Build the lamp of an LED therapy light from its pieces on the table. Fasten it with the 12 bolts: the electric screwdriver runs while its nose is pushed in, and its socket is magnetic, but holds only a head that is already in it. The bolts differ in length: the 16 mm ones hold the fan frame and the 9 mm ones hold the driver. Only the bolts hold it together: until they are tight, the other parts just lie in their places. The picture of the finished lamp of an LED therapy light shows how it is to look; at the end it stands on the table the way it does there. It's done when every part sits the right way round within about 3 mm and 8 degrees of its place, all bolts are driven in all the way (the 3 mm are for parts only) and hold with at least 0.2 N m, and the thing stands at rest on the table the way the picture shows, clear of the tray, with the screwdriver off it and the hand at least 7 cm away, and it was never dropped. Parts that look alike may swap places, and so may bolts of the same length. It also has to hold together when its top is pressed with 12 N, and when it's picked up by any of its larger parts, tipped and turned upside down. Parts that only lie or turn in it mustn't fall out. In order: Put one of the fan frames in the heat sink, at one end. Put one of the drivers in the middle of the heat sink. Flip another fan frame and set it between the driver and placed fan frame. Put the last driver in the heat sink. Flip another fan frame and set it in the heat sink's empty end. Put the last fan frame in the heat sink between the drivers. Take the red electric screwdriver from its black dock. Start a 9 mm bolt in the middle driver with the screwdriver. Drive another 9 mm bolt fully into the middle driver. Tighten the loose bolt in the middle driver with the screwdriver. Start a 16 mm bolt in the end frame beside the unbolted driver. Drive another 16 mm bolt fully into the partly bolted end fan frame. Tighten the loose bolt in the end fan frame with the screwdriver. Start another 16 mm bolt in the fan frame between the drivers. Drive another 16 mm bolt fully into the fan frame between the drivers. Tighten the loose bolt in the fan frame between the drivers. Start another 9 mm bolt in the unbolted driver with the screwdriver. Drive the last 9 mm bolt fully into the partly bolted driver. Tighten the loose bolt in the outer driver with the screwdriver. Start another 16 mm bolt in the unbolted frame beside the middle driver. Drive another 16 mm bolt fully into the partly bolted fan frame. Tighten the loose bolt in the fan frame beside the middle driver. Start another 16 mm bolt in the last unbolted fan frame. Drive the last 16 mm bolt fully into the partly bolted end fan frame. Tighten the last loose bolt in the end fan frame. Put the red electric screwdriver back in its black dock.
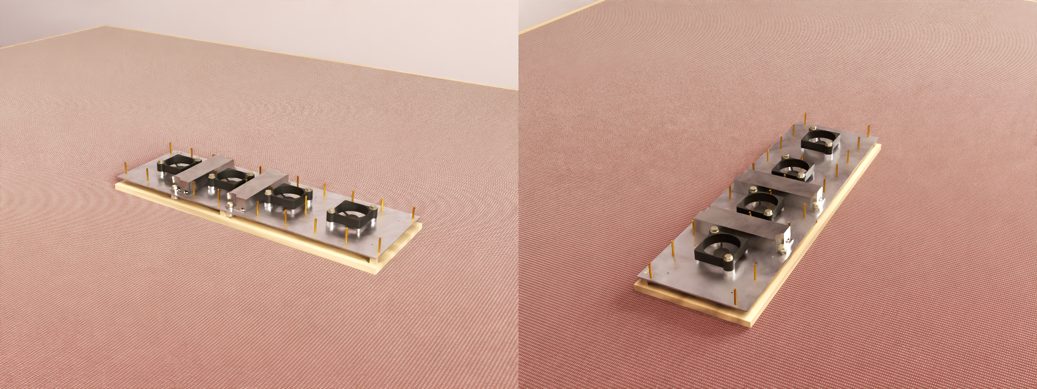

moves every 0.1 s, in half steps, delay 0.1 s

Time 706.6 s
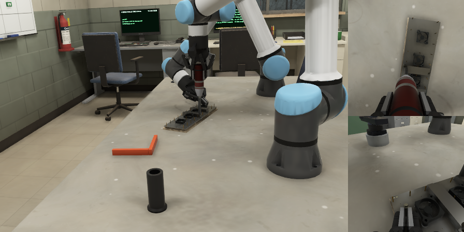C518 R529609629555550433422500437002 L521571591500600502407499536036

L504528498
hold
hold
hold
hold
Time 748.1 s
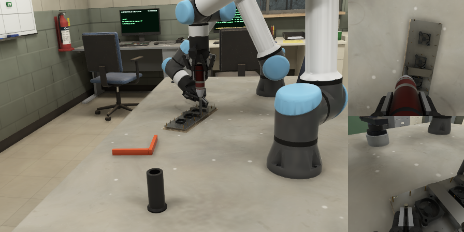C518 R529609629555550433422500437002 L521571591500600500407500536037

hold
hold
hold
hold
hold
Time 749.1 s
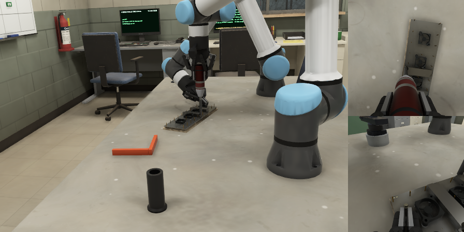C518 R529609629555550433422500437002 L521571591500600500407500536037

hold
hold
hold
hold
hold
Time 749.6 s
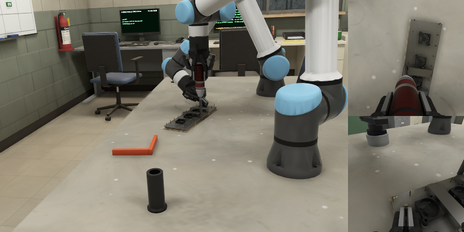C518 R529609629555550433422500437002 L521571591500600500407500536037

hold
hold
hold
hold
hold
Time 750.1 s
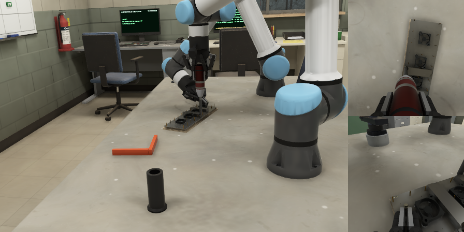C518 R529609629555550433422500437002 L521571591500600500407500536037

hold
hold
hold
hold
hold
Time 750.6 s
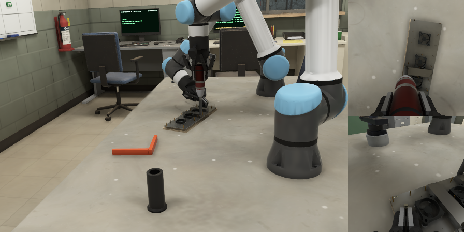C518 R529609629555550433422500437002 L521571591500600500407500536037

hold
hold
hold
hold
hold
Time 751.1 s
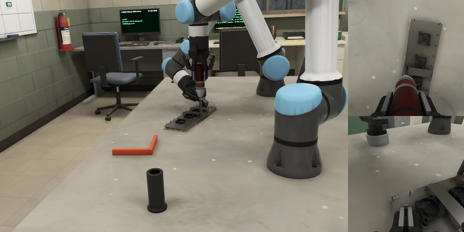C518 R529609629555550433422500437002 L521571591500600500407500536037

hold
hold
hold
hold
hold
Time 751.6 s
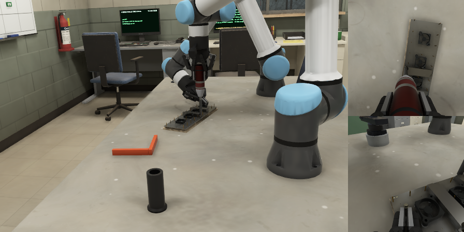C518 R529609629555550433422500437002 L521571591500600500407500536037

hold
hold
hold
hold
hold
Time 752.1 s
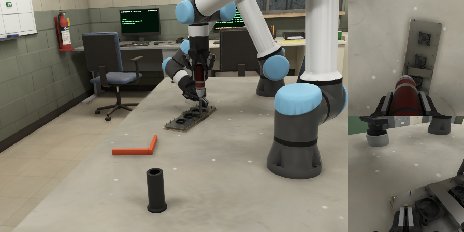C518 R529609629555550433422500437002 L521571591500600500407500536037

hold
hold
hold
hold
hold
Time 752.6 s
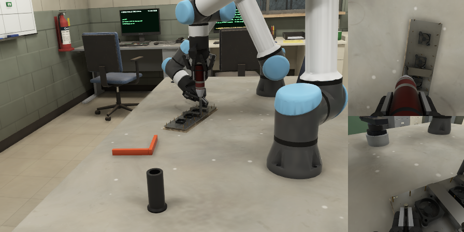C518 R529609629555550433422500437002 L521571591500600500407500536037

hold
hold
hold
hold
hold
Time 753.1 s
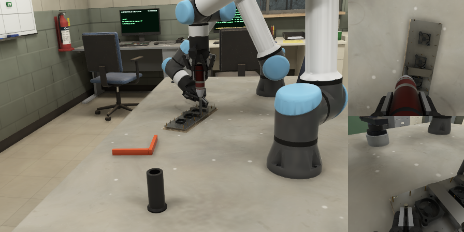C518 R529609629555550433422500437002 L521571591500600500407500536037

hold
hold
hold
hold
hold
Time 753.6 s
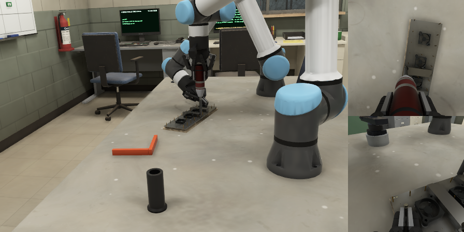C518 R529609629555550433422500437002 L521571591500600500407500536037

hold
hold
hold
hold
hold
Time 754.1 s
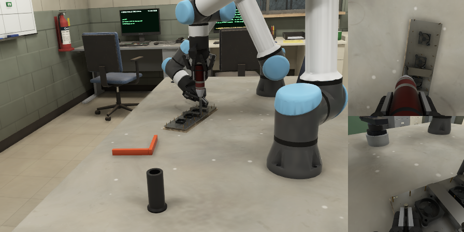C518 R529609629555550433422500437002 L521571591500600500407500536037

hold
hold
hold
hold
hold
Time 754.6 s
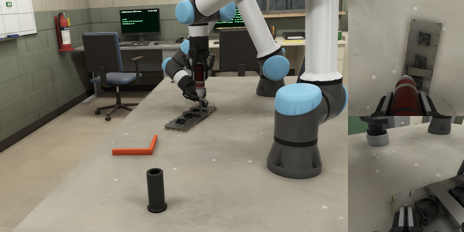C518 R529609629555550433422500437002 L521571591500600500407500536037

hold
hold
hold
hold
hold
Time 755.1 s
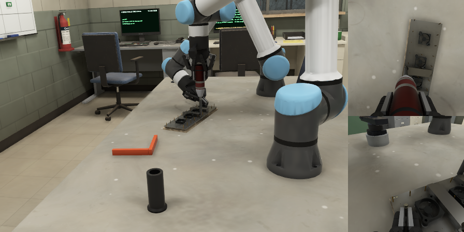C518 R529609629555550433422500437002 L521571591500600500407500536037

hold
hold
hold
hold
hold
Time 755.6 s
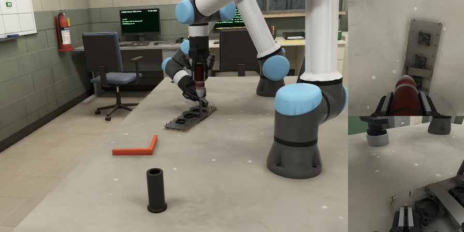C518 R529609629555550433422500437002 L521571591500600500407500536037

hold
hold
hold
hold
hold
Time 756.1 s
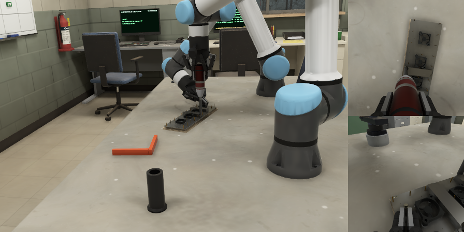C518 R529609629555550433422500437002 L521571591500600500407500536037

hold
hold
hold
hold
hold
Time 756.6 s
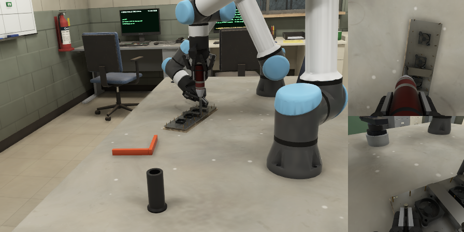C518 R529609629555550433422500437002 L521571591500600500407500536037

hold
hold
hold
hold
hold
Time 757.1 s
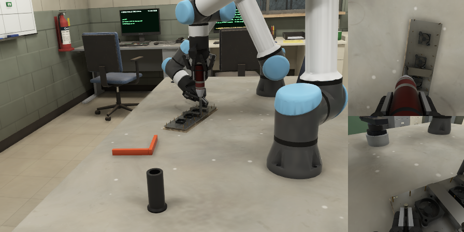C518 R529609629555550433422500437002 L521571591500600500407500536037

hold
hold
hold
hold
hold
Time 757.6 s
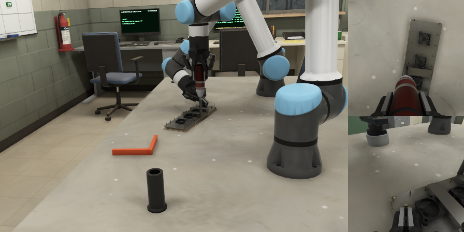C518 R529609629555550433422500437002 L521571591500600500407500536037

hold
hold
hold
hold
hold
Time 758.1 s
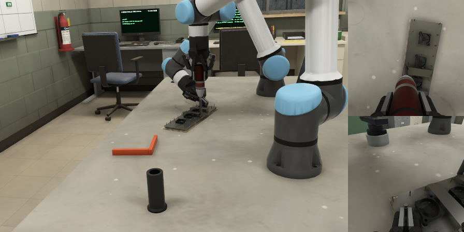C518 R529609629555550433422500437002 L521571591500600500407500536037

hold
hold
hold
hold
hold
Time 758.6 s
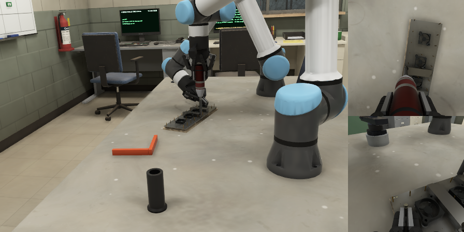C518 R529609629555550433422500437002 L521571591500600500407500536037

hold
hold
hold
hold
hold
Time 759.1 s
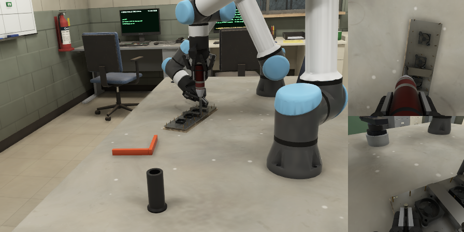C518 R529609629555550433422500437002 L521571591500600500407500536037

hold
hold
hold
hold
hold
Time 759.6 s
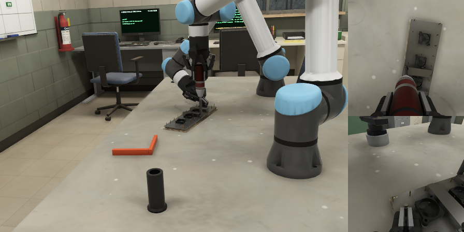C518 R529609629555550433422500437002 L521571591500600500407500536037

hold
hold
hold
hold
hold
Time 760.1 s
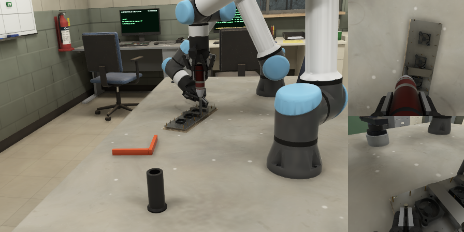C518 R529609629555550433422500437002 L521571591500600500407500536037

hold
hold
hold
hold
hold
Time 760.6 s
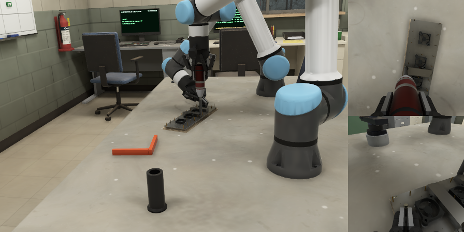C518 R529609629555550433422500437002 L521571591500600500407500536037

hold
hold
hold
hold
hold
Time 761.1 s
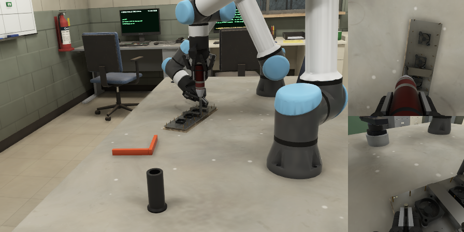C518 R529609629555550433422500437002 L521571591500600500407500536037

hold
hold
hold
hold
hold
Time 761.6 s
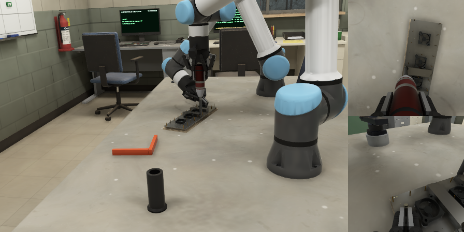C518 R529609629555550433422500437002 L521571591500600500407500536037

hold
hold
hold
hold
hold
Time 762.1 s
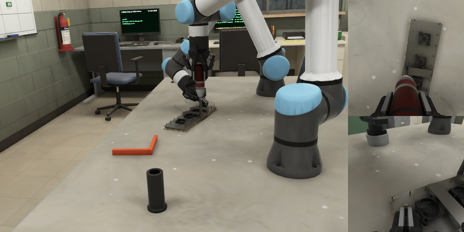C518 R529609629555550433422500437002 L521571591500600500407500536037

hold
hold
hold
hold
hold
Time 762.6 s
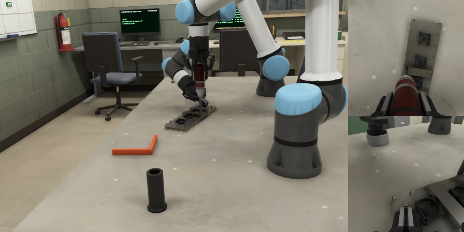C518 R529609629555550433422500437002 L521571591500600500407500536037

hold
hold
hold
hold
hold
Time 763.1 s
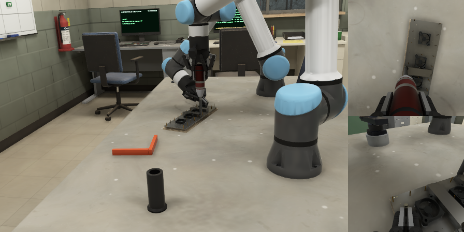C518 R529609629555550433422500437002 L521571591500600500407500536037

hold
hold
hold
hold
hold
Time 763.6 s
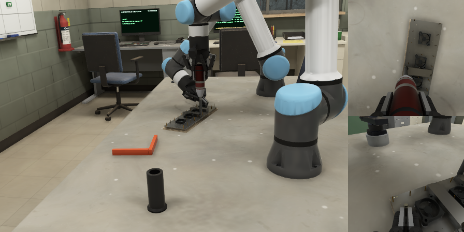C518 R529609629555550433422500437002 L521571591500600500407500536037

hold
hold
hold
hold
hold
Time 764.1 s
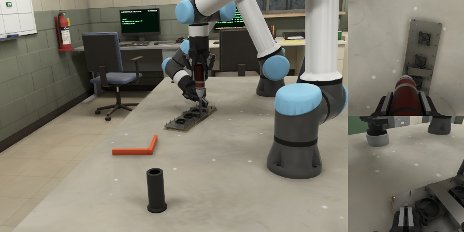C518 R529609629555550433422500437002 L521571591500600500407500536037

hold
hold
hold
hold
hold
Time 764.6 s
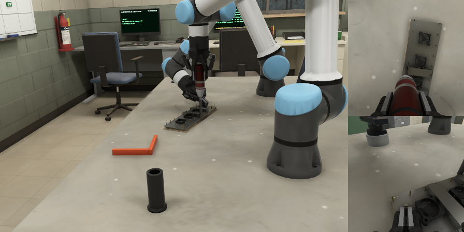C518 R529609629555550433422500437002 L521571591500600500407500536037

hold
hold
hold
hold
hold
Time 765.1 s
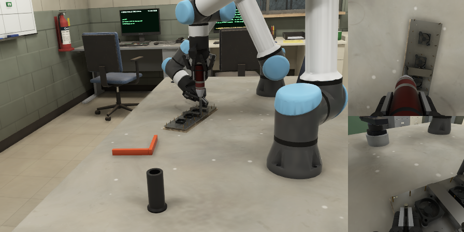C518 R529609629555550433422500437002 L521571591500600500407500536037

hold
hold
hold
hold
hold
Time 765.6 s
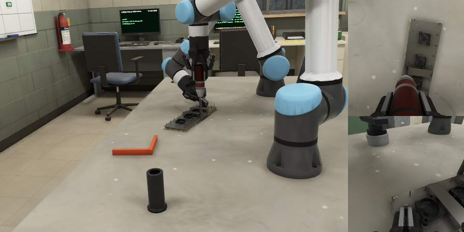C518 R529609629555550433422500437002 L521571591500600500407500536037

hold
hold
hold
hold
hold
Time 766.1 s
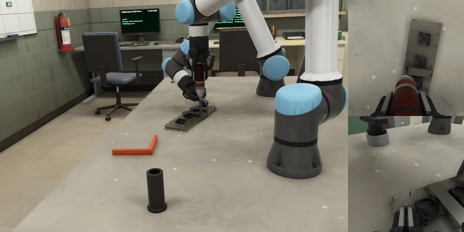C518 R529609629555550433422500437002 L521571591500600500407500536037

hold
hold
hold
hold
hold
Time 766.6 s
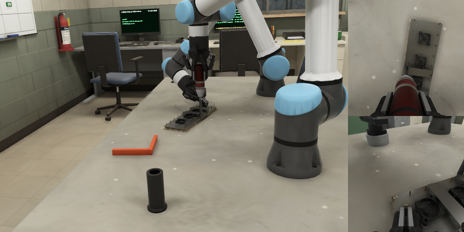C518 R529609629555550433422500437002 L521571591500600500407500536037

hold
hold
hold
hold
hold
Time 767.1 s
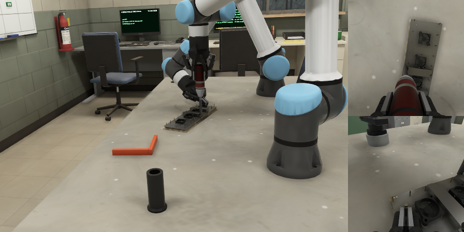C518 R529609629555550433422500437002 L521571591500600500407500536037

hold
hold
hold
hold
hold
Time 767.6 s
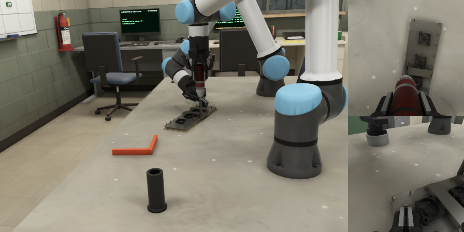C518 R529609629555550433422500437002 L521571591500600500407500536037

hold
hold
hold
hold
hold
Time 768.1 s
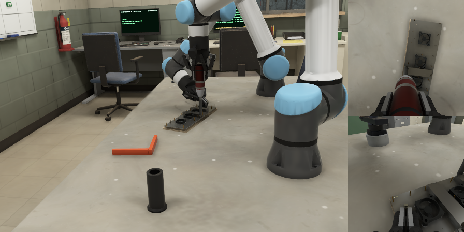C518 R529609629555550433422500437002 L521571591500600500407500536037

hold
hold
hold
hold
hold
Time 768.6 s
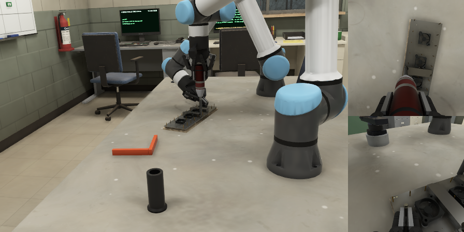C518 R529609629555550433422500437002 L521571591500600500407500536037

hold
hold
hold
hold
hold
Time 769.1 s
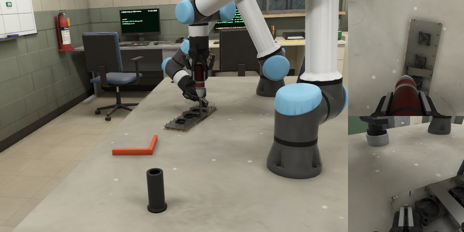C518 R529609629555550433422500437002 L521571591500600500407500536037

hold
hold
hold
hold
hold
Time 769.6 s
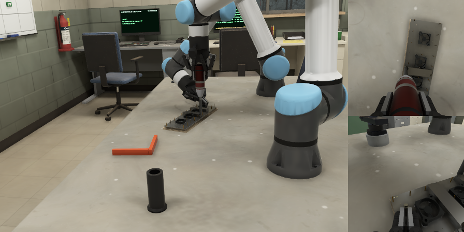C518 R529609629555550433422500437002 L521571591500600500407500536037

hold
hold
hold
hold
hold
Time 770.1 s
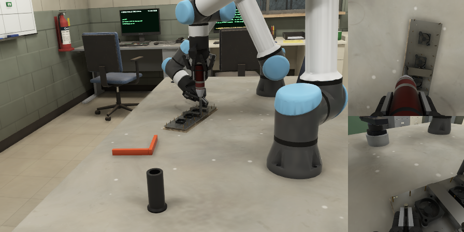C518 R529609629555550433422500437002 L521571591500600500407500536037

hold
hold
hold
hold
hold
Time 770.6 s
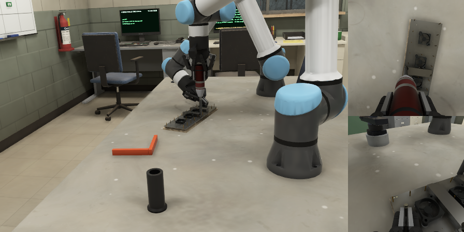C518 R529609629555550433422500437002 L521571591500600500407500536037

hold
hold
hold
hold
hold
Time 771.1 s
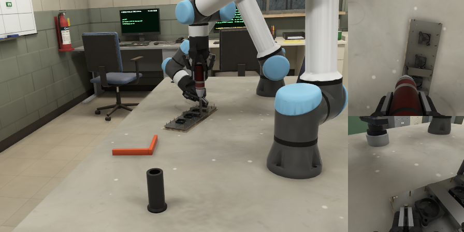C518 R529609629555550433422500437002 L521571591500600500407500536037

hold
hold
hold
hold
hold
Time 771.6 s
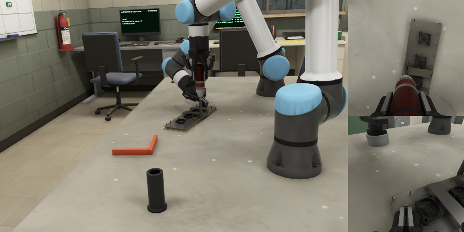C518 R529609629555550433422500437002 L521571591500600500407500536037

hold
hold
hold
hold
hold
